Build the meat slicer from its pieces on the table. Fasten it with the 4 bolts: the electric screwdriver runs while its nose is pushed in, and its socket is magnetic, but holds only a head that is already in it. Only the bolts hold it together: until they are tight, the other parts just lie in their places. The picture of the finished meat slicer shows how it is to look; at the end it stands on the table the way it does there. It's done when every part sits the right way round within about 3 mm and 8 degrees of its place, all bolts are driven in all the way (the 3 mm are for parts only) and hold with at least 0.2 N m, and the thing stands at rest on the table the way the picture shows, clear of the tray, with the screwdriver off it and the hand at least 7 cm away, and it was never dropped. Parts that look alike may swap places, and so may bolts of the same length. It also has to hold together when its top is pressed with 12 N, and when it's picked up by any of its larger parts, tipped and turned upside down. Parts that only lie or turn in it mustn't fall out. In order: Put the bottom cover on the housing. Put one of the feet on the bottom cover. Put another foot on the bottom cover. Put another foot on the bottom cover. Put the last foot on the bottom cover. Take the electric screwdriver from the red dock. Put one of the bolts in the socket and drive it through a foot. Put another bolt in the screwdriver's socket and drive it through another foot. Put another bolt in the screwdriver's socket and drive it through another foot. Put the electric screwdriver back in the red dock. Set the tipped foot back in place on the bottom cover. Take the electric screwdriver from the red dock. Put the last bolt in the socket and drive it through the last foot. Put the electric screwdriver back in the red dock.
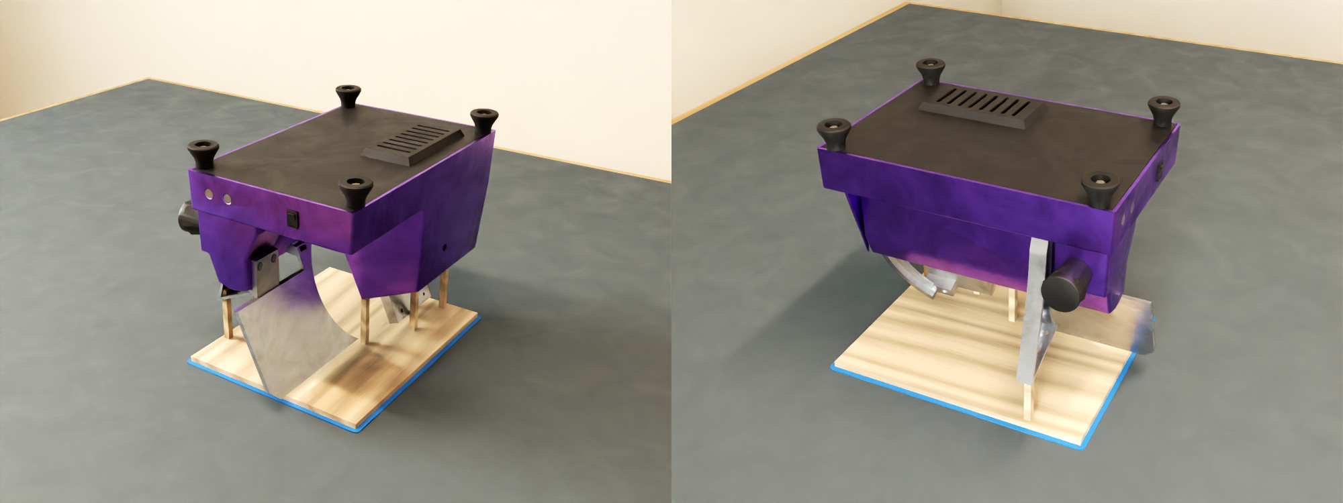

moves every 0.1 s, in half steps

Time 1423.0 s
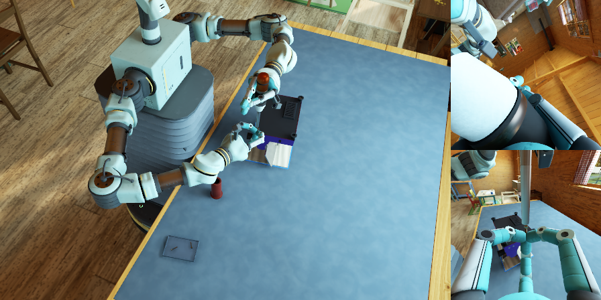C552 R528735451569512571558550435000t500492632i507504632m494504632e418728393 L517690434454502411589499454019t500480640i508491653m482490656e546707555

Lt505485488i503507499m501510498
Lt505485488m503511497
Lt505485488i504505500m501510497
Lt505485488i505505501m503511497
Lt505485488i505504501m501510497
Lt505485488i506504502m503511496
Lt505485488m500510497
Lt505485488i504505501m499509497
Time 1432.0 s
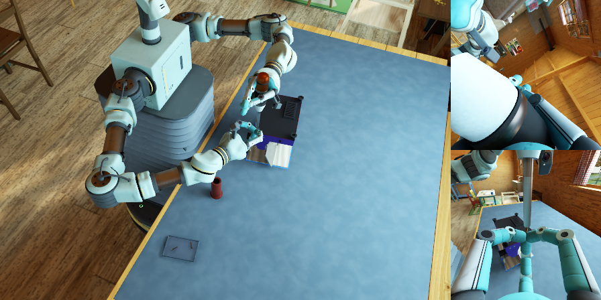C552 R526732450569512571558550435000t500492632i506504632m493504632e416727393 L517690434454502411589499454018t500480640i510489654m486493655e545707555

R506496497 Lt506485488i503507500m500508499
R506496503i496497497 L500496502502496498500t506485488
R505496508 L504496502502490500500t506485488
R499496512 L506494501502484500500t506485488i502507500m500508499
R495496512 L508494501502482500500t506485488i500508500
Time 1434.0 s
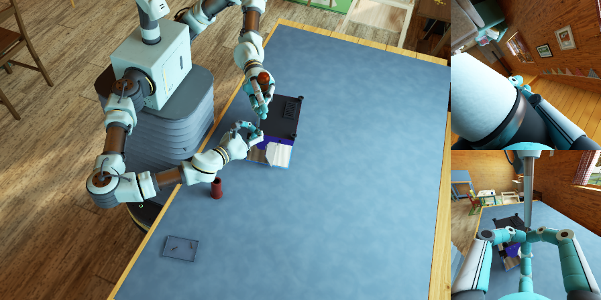C552 R527732451569512571558550435000t500492632i506504632m494504632e417727393 L529690432517502401599499517018t500480640i509490652m484492656e520663557

R498496496 Lt506485488i509504502
R502496496i496498497 Lt506486489i509504502
R506496499 Lt506487490i509504502
R507496505 L500496504500494500500t506486489i507504501
R505496510e512494501 L505496506500488500500t506485488i505505501
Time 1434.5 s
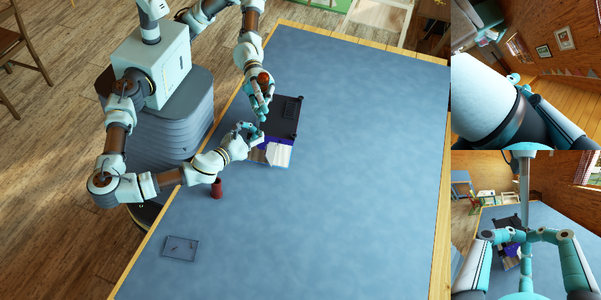C552 R527732450569512571558550435000t500492632i506504632m494504632e417727393 L529689432518502402598498518021t500481640i515487655m485492655e519662556

R499496512 L507496505502484500500t506485488e462476481
R493496513 L507496505502482500500t506485488
R489498509 L507498505502480502500t506485488i501507500m500509498
R490496505 L508496505500480502500t506485488i499508499
R492496501 L509494507500480500500t506485488
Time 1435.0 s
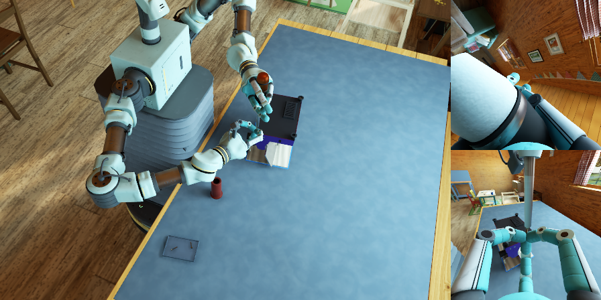C552 R526732451569512571558550435000t500492632i506504632m494504632e417727393 L532689432531502405595499531021t500480640i515487656m487493655e511657553

R496498498 L509496507500480500500t506485488i498508499m500509499
R500496500 L507496507502484500500t506485488i498508499m498508499
R502494502 Lt506485488m499508499
R502492504i496497497 Lt506485488m499508499
R502492504 Lt506485488m499508499
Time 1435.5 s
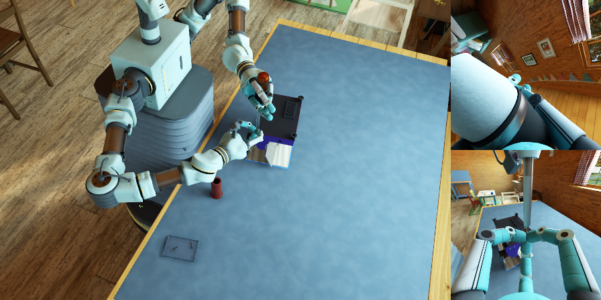C552 R527732451569512571558550435000t500492632i506504632m493504632e417727393 L533689433539503408592499539020t500480640i513488655m485492655e505655550

L498496504t506485488
Lt506485488m499508499
Lt506485488
Lt506485488
Lt506485488
Lt506485488
Lt506485488
Lt506485488
Lt506485488
Lt506485488m498508500
Lt506485488
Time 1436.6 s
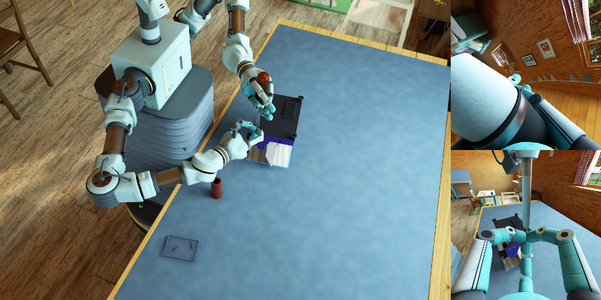C552 R527732451569512571558550435000t500492632i506504632m493504632e417727393 L533689433539503408592499539021t500480640i513488655m484492656e505654550

R498498502t500504497 Lt506485488
R498502502 Lt506485488m499509499
R500504500 Lt506485488m501509499
R500508502 Lt506485488m502510498
R498514502 Lt506485488
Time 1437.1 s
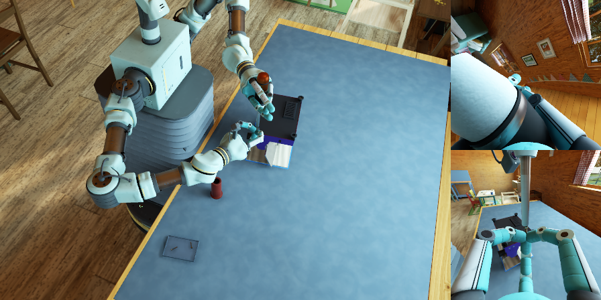C552 R527733450570512571558549435000t500492632i506504632m493504632e417728393 L533690433539503408592499539024t500480640i513488655m481490657e505655550

R498520504 Lt506485488
R499522506e504508500 Lt506485488m503511498
R498524504i496498498 Lt506485488m503511498
R498522504 Lt506485488
Ri497498498 Lt506485488
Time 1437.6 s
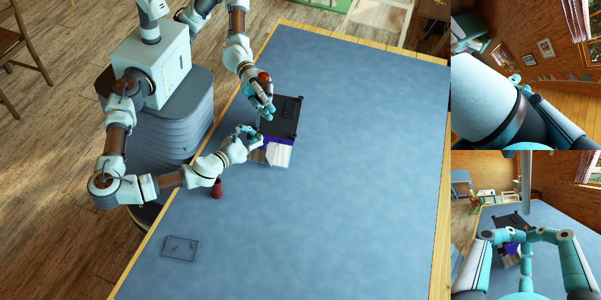C552 R527738450569512571558550435000t500492632i506504632m493504632e417729393 L533689433539503408592499539021t500480640i513488655m484492656e505655550

Lt506485488i500508500m502510498
Lt506485488
Lt506485488
Lt506485488i501508499m502510498
Lt506485488i500509499
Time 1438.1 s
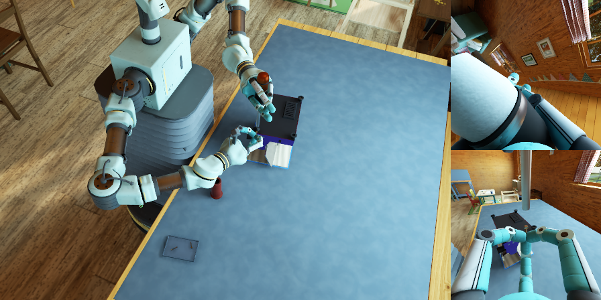C552 R527739450569512571558550435000t500492632i506504632m493504632e417730394 L533689433539503408592499539022t500480640i515486656m485492655e505655550

Lt506485488i500509499m501509498
Lt506485488i497510499
Lt506485488
Lt506485488i498510499
Lt506485488i499510499
Lt506485488i498510498m499508499
Lt506485488i496511498
Lt506485488i498510498
Lt506485488i497511498m498508499
Lt506485488
Lt506485488i498510498
Lt506485488
Lt506485488m499508499
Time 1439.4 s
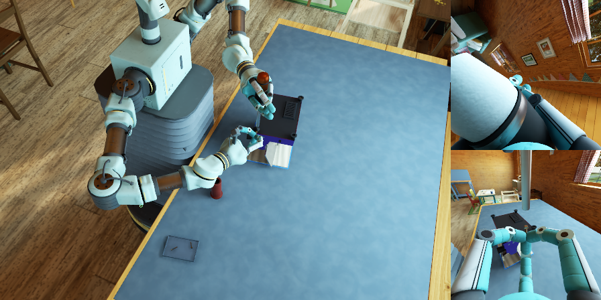C552 R527739450569512571558550435000t500492632i506504632m493504632e417730394 L533689433539503408592499539018t500480640i510489654m486493655e505655550

Lt506485488
Lt506485488
Lt506485488
Lt506485488
Lt506485488i502508500
Lt506485488
Lt506485488i503508500
Lt506485488i503508500
Lt506485488
Lt506485488
Lt506485488i501509499
Lt506485488
Lt506485488i500509499m499508500
Lt506485488
Lt506485488i500509499m499508499
Lt506485488m498508499
Lt506485488
Lt506485488m501509499
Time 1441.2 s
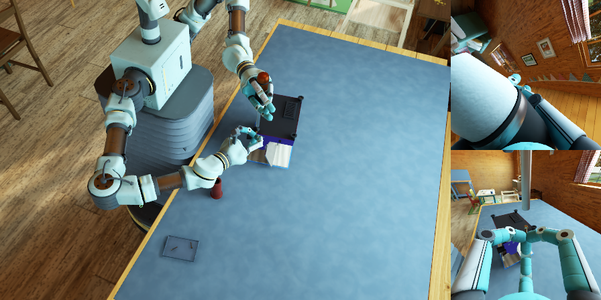C552 R527739450569512571558550435000t500492632i506504632m493504632e417730394 L533689433539503408592499539023t500480640i513487655m482491656e505655550

Lt506485488i500509499m502510498
Lt506485488m503511498
Lt506485488m503511498
Lt506485488
Lt506485488m501509498
Lt506485488m500509499
Lt506485488m501509498
Lt506485488m502510498
Ri498498499 Lt506485488m501510498
Lt506485488m502510498
Lt506485488
Lt506485488
Lt506485488
Lt506485488
Lt506485488
Lt506485488
Lt506485488m500509498
Lt506485488
Lt506485488
Lt506485488m500509499
Lt506485488m500509499
Lt506485488m500509499
Lt506485488m498508499
Lt506485488
Lt506485488m498508499
Lt506485488
Lt506485488
Lt506485488
Lt506485488
Lt506485488
Lt506485488
Lt506485488m498508500
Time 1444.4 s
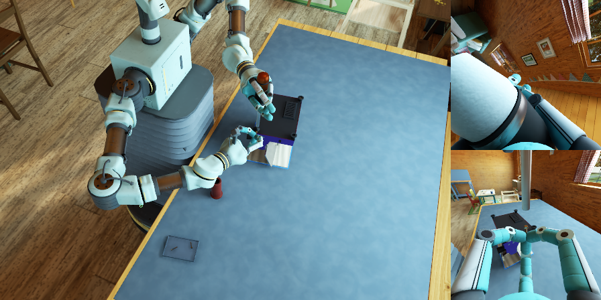C552 R527739450569512571558550435000t500492632i506504632m493504632e417730394 L533689433539503408592499539020t500480640i513488655m485492655e505655550

Lt506485488
Lt506485488
Ri498499499 Lt506485488m499509499
Lt506485488
Lt506485488m501510498
Lt506485488m502510498
Lt506485488m503511498
